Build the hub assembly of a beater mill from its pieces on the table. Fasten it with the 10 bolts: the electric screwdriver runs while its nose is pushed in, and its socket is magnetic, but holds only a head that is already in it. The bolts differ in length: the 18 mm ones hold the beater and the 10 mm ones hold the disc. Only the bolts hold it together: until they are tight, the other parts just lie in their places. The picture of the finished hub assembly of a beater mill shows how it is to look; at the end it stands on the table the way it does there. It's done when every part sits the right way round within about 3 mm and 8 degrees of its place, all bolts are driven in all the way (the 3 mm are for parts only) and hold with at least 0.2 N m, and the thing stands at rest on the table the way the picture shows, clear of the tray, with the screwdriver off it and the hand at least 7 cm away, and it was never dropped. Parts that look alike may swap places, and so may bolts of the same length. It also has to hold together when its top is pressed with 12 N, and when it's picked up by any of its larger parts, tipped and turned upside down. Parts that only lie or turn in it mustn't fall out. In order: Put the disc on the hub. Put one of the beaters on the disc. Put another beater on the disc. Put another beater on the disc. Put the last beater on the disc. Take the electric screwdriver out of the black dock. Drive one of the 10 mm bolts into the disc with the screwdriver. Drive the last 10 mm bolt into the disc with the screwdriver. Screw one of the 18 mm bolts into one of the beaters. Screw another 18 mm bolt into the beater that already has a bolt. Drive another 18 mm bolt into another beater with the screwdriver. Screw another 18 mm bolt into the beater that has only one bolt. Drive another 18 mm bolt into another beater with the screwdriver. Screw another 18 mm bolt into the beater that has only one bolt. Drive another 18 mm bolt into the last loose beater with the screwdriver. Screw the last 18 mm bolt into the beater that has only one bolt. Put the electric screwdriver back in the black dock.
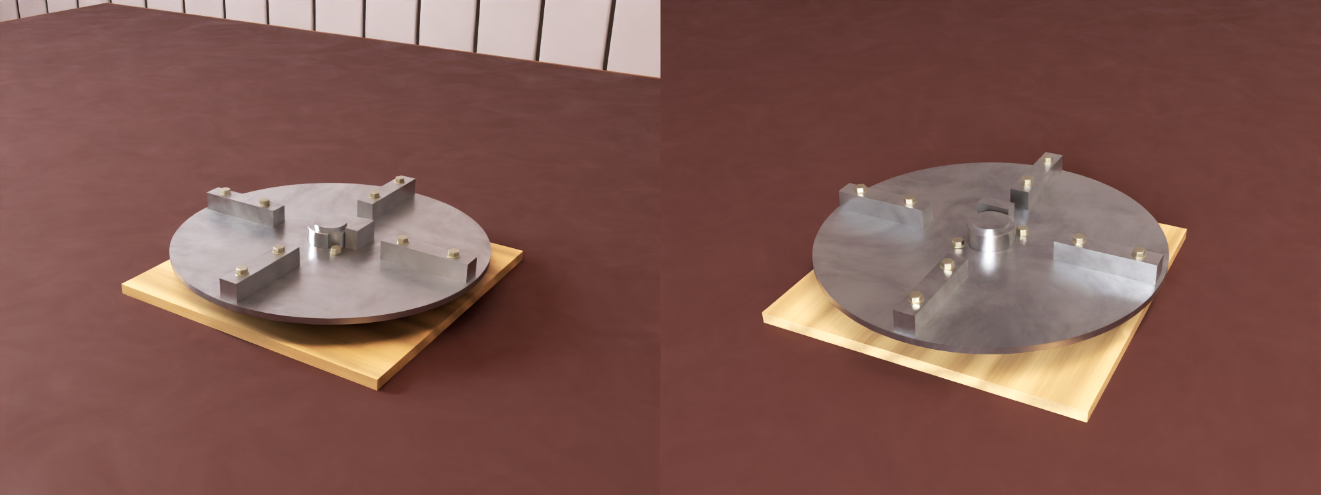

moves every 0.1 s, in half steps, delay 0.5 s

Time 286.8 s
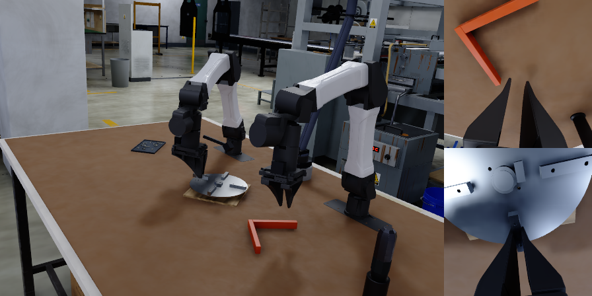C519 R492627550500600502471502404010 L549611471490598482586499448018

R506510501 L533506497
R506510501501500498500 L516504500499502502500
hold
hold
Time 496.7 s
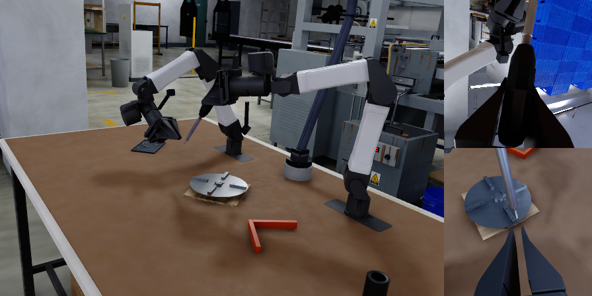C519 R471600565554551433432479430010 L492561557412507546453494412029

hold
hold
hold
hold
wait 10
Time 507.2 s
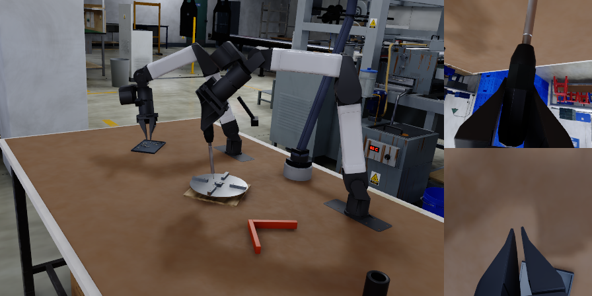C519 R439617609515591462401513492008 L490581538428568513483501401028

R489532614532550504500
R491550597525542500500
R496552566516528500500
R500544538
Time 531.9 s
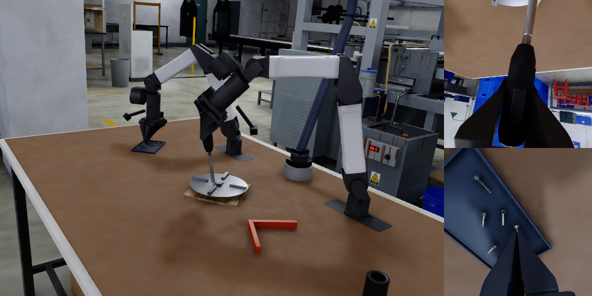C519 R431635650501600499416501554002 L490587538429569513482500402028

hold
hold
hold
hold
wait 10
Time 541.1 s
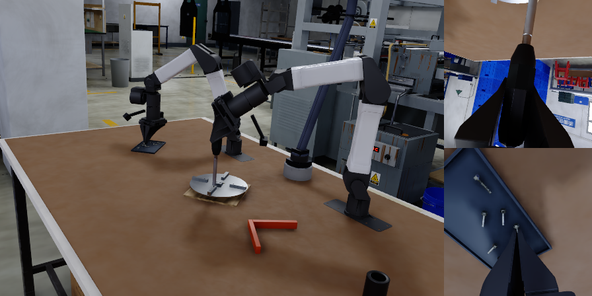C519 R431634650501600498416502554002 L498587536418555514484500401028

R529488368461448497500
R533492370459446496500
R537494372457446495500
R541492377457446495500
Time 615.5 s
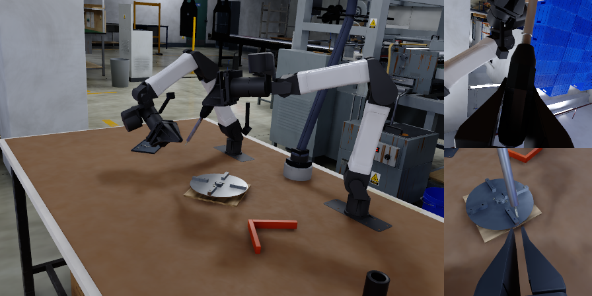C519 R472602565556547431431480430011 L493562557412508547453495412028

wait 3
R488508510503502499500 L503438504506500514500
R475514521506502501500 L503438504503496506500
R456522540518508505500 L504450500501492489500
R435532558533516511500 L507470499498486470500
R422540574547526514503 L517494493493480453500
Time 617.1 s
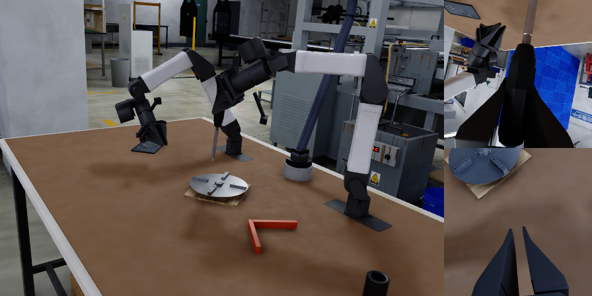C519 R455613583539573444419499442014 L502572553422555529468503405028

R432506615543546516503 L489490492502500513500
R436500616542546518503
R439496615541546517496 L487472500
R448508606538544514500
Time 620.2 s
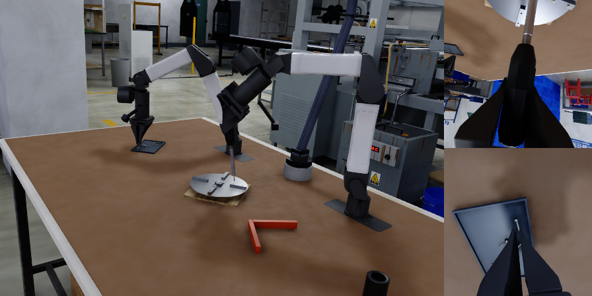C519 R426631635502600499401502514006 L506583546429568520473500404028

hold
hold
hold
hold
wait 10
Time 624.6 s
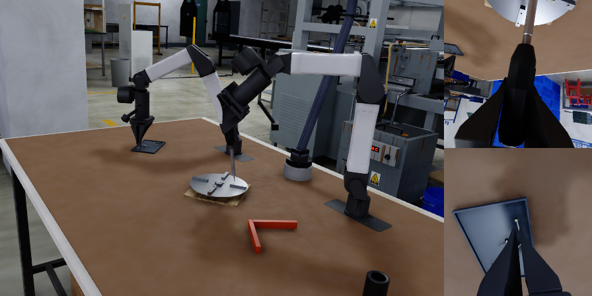C519 R427631635502600499401502514006 L506583546429568520473500404028

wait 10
R503518506 L488468501
R504526505 L487474500504500514500
R505532503504500497500 L487478500
R504530502 L487478500
R501528503 L486476501
R502524501 L486474501
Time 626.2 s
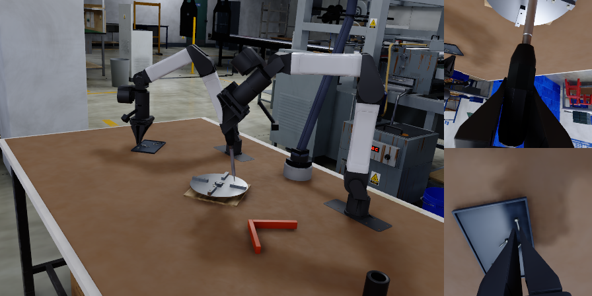C519 R427631635502600499401502514006 L506583546429568520473500404028

R504522500 L487474502
L487474502502500513500
L487476502
R506518501502500496500
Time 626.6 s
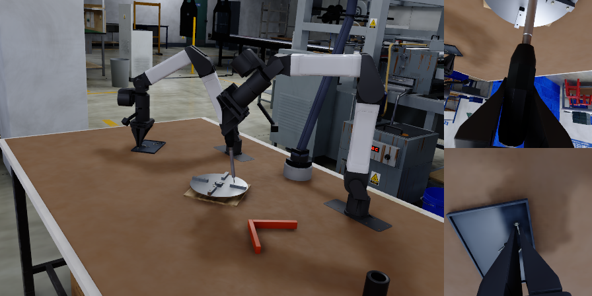C519 R427634635502600500401502514006 L506584546429568520474501404028

L487476502
hold
L487478502
hold
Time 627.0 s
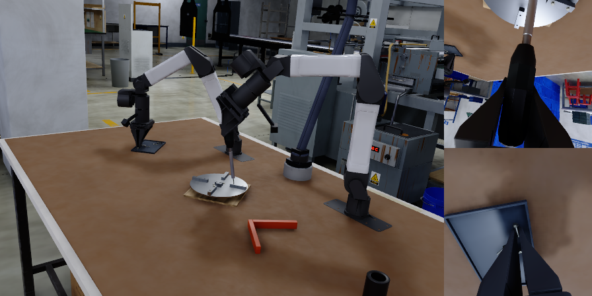C519 R426635635502600500401502514006 L506585546429568520474500404028

L487478502
hold
hold
hold
hold
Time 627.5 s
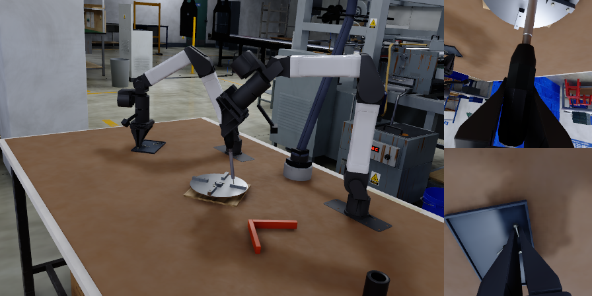C519 R426635635502600500401502514006 L506585546429568520473500404028

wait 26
R506518501502500496494
L497472505505500516500
L509472509508502520500
L518468505509502525500
L525466500507500529500
L526468498507500529500
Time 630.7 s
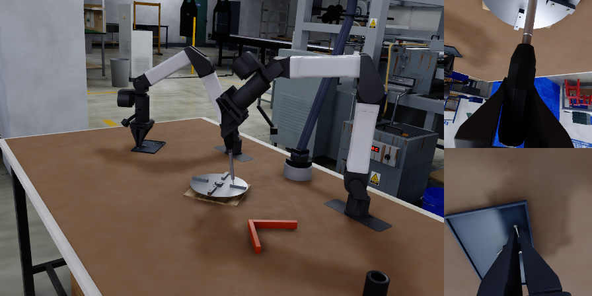C519 R426635635502600500401502514006 L506586546429568520473500404028

L523476499506502526500
L516482500505502521500
L511486501502502517500
L506492501
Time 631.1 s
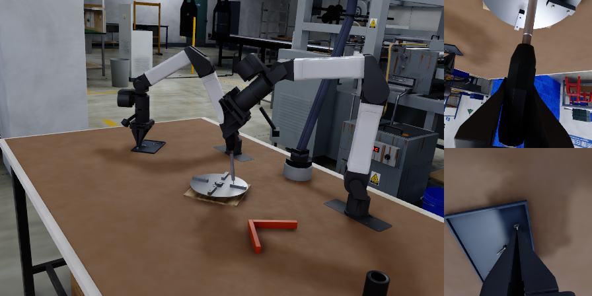C519 R426635635502600500401502514002 L508586546426564521473501404028

L504498502501502507500
L507512499500500500500
L519530494496500491500
L530552491492502480500
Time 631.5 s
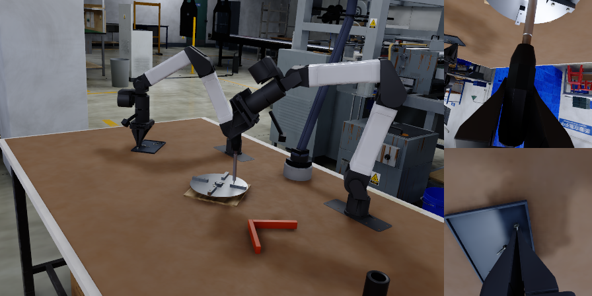C519 R426635635502600500401502514002 L513585545420556522473500404028

L543576487489502469500
L551590484488502464500
L560602482486500458500
L561606483484500458500
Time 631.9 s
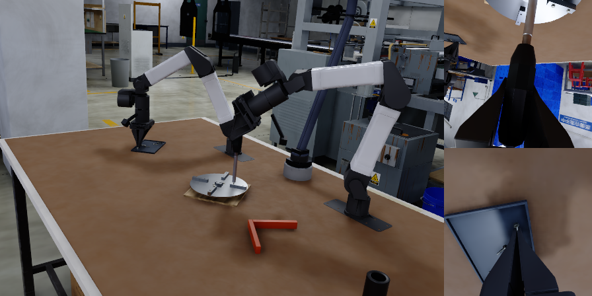C519 R426635635502600500401502514002 L513586545419554523473500404028

L561606478485500456500
L561606478
hold
hold
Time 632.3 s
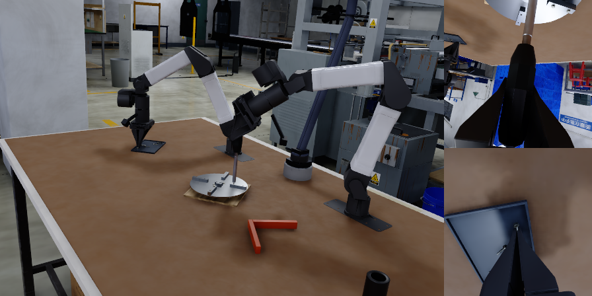C519 R426635635502600500401502514002 L513587545420555523472500404028

L561606478
hold
L561604483
L540564489490500472500
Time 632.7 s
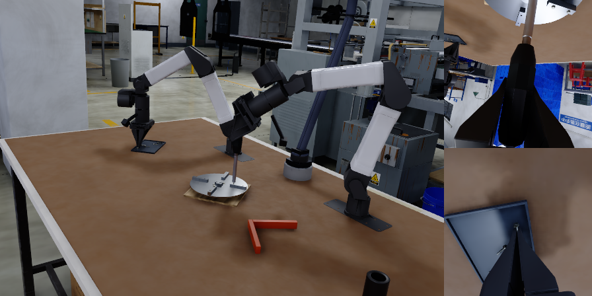C519 R426635635502600500401502514002 L514588545420555523472500404028

L511508497495500493500
L500490500498500499500
L499494502498500499500
hold
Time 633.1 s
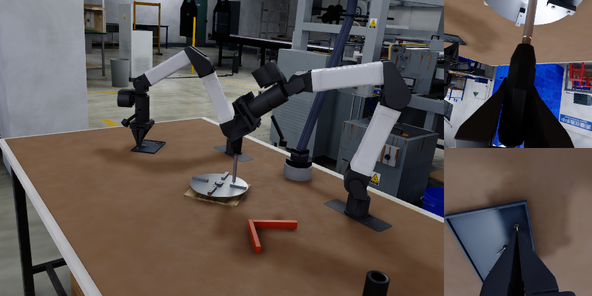C519 R426635635502600500401502514002 L513588545420555523472500404028

hold
hold
hold
hold
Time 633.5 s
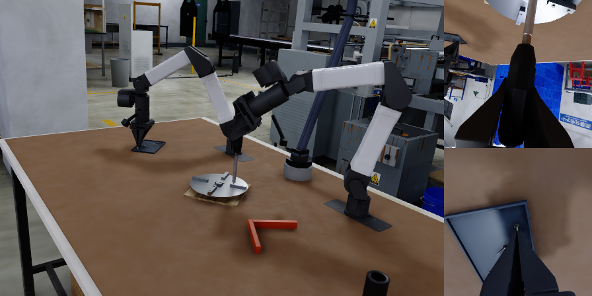C519 R426635635502600500401502514002 L513587545419554523473500404028

hold
hold
hold
hold
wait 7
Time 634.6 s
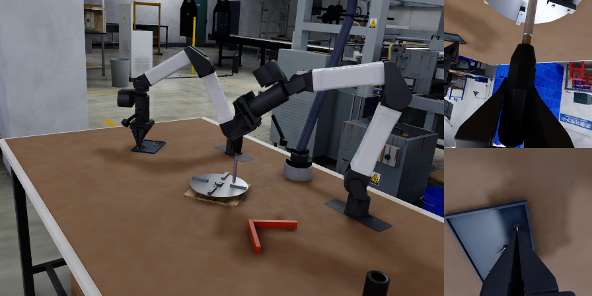C519 R426635635502600500401502514002 L513587545419554523473499404028

hold
hold
hold
hold
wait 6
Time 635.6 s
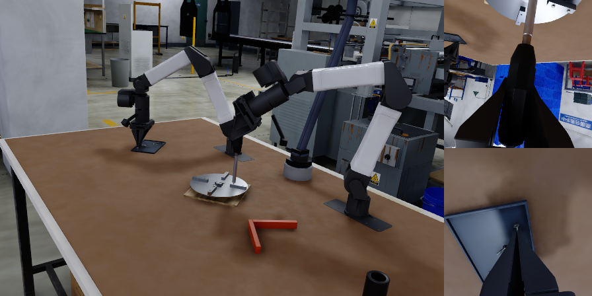C519 R426635635502600500401502514002 L513587545419554523473499404028

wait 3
R504514500 L502500501500500496500
R499488497500500500500 L514532496496498482500
R496458491496498503500 L530568491495498468500
R502432476492492502500 L545594483490498459500
R506414458486482501500 L560614480488498450500
R520432424476470498500 L566622478486498450500
R535462396466462491500 L569628478487498448500
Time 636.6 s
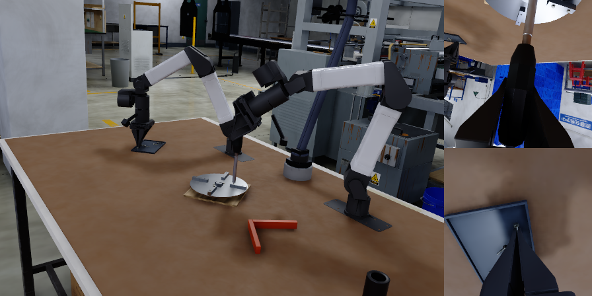C519 R426635635502600500401502514002 L513587545419554523473500404028

R548484380459458487500 L570628476
R553492379456456485500
R557498381454456484500
R565500383454456484500
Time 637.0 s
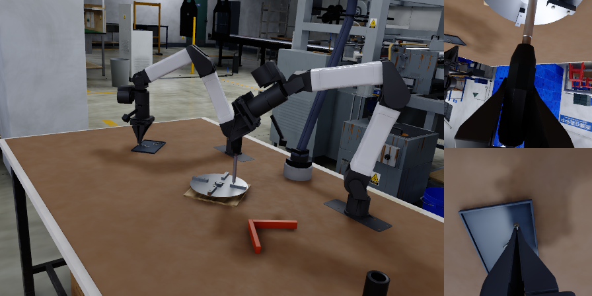C519 R428627631505600495400505508002 L513588545420555523473500404028

R574494383452458484500 L569624478
R583488388450458483500
R586480394450460483500
R588476399448462483500
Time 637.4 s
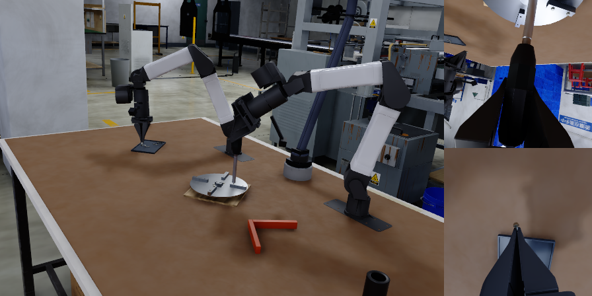C519 R436623612514596474402510482002 L513589545420555523473501404028

R588470402446464482500
R591466406444464482500
R592462408442468481500
R591456415441470480500
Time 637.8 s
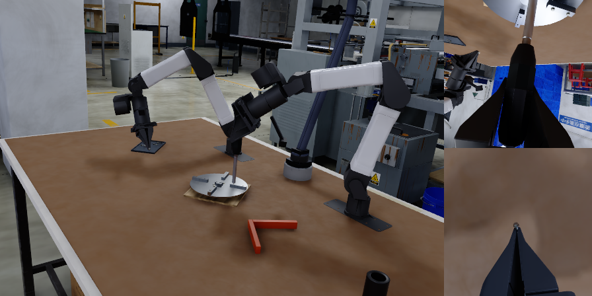C519 R447621592529584454411507456002 L513589545420555523473501404028

R582444426448478483500
R571438443458484489500
R552446462475490491500
R536456479488496493500
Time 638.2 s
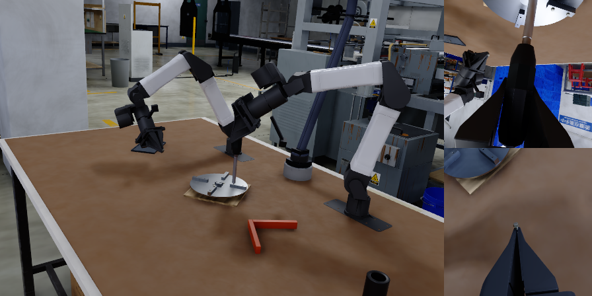C519 R461615575547563438423496437002 L513589545420555523473501404028

R521468491
hold
R508486498
hold
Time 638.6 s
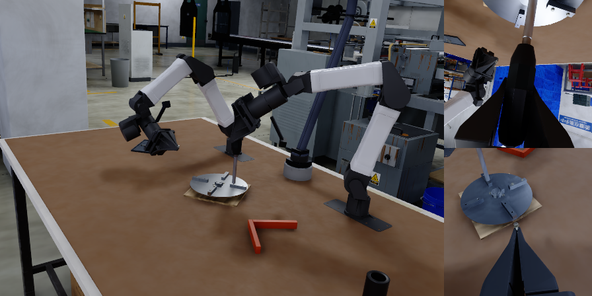C519 R473607563559540430430482431002 L513589545420555523473501404028

R505488498
hold
hold
hold
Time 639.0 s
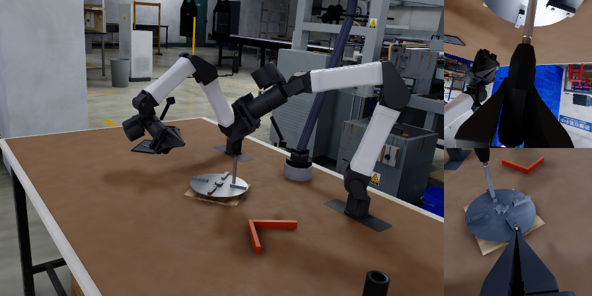C519 R476604561560537430431481430002 L513589545420555523473501404028

hold
hold
hold
hold
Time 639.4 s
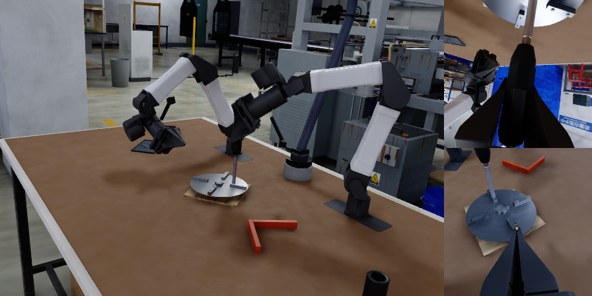C519 R476604561561537430431481430002 L513589545420556523473501404028

hold
hold
hold
hold
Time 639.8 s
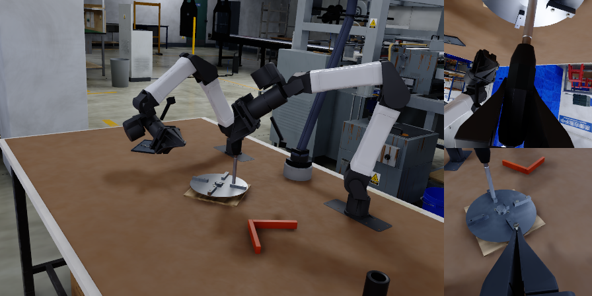C519 R476604561561537430431481430002 L513589545420556523473501404028

hold
L570618479484502449500
hold
hold
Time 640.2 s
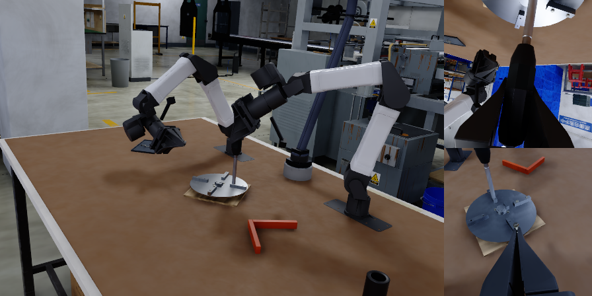C519 R476604561561537430431481430002 L513589545420556523473501404028

hold
hold
hold
hold
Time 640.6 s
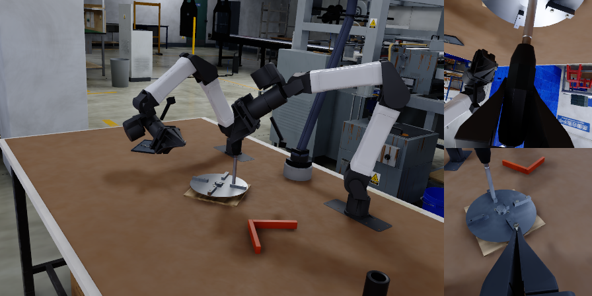C519 R476604561561537430431481430002 L513589545420556522474501403028

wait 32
L548578487489502465500
L513520498494504490500
L486466504499504511500
L469420506506502528500
L460386511511502540500
L456360515513504548500
